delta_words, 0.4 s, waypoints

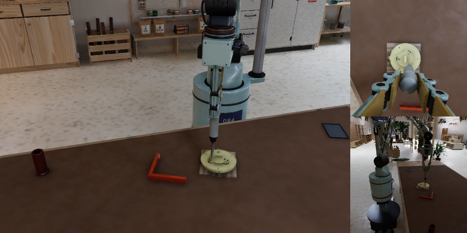R 128 492 921, 0 100 -1, -24 -1 -97, 36. Base. Camera 736, 0 49 87, 100 0 0

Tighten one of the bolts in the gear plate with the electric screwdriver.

R right 1 up 1 away 1 tipaway 0 close 12 B500500500
